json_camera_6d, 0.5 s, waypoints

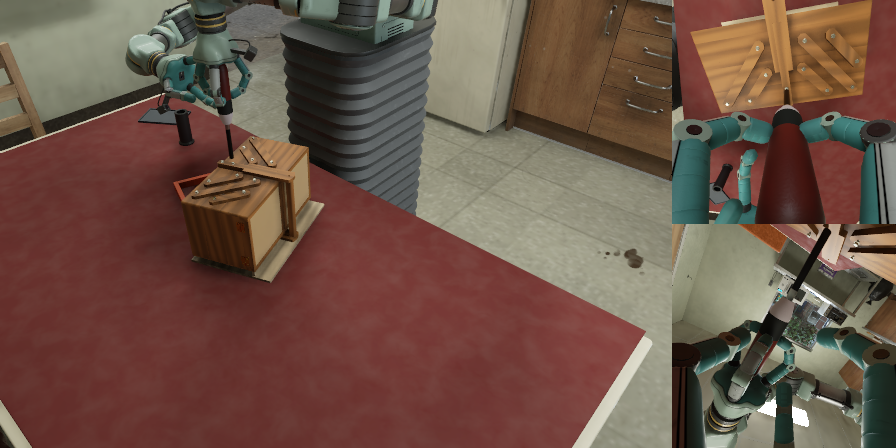R -285 -293 1209, 75 48 -46, 66 -46 59, 70, tips 0 -43 147, 37 22 147, -37 22 147. L -238 -263 1161, 3 79 61, 1 61 -80, 25, tips 0 23 131, 18 -9 131, -17 -8 131. Base. Camera 835, -1 -79 -61
{"right": {"position": [-0.285, -0.293, 1.209], "rotation": [-0.071, 0.747, 0.661, 0.660, -0.462, 0.593], "gripper": 0.070, "thumb": [0.000, -0.043, 0.147], "index": [0.037, 0.022, 0.147], "middle": [-0.037, 0.022, 0.147]}, "left": {"position": [-0.238, -0.263, 1.161], "rotation": [0.999, -0.029, -0.016, 0.005, 0.606, -0.795], "gripper": 0.025, "thumb": [0.000, 0.023, 0.131], "index": [0.018, -0.009, 0.131], "middle": [-0.017, -0.008, 0.131]}, "base": [0.000, 0.000, 0.000]}

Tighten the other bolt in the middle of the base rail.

{"right": {"position": [-0.285, -0.294, 1.209], "rotation": [-0.071, 0.747, 0.661, 0.660, -0.462, 0.593], "gripper": 0.070, "thumb": [0.000, -0.043, 0.146], "index": [0.037, 0.022, 0.146], "middle": [-0.037, 0.022, 0.146]}, "left": {"position": [-0.236, -0.253, 1.166], "rotation": [0.999, -0.039, -0.016, 0.011, 0.605, -0.796], "gripper": 0.010, "thumb": [0.000, 0.007, 0.121], "index": [-0.001, 0.004, 0.115], "middle": [-0.001, 0.000, 0.120]}, "base": [0.000, 0.000, 0.000]}
